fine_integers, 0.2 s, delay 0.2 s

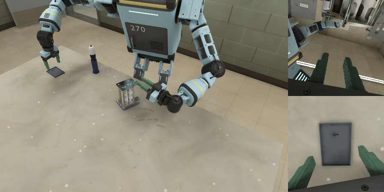R 312 -603 70, -3 -9 -100, -99 14 1, 85. L 433 94 199, -26 -94 22, 96 -27 -4, 30. Base. Camera 1203 392 853, -69 -25 -67, -35 94 0
31244,-60256,7013,20080,-23122,786,8462,43324,9392,19921,12039,9522,-15500,2979,0,0,0

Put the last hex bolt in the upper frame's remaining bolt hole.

31292,-60833,6996,23602,-19863,780,8462,43303,9379,19929,12041,9520,-15499,2979,-11,-11,0
